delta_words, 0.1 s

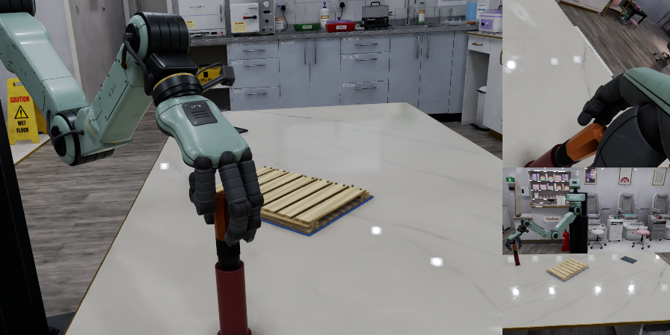R -47 269 592, 1 100 -4, 52 -4 -86, 56, tips 19 18 148, 31 94 150, 8 94 150, -13 48 79. Base. Camera 445, -2 32 95, 100 5 0

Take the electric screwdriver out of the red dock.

R right 1 down 15 tipaway 0 open 1t500501500i500500500m500501500r500500500 B500500500
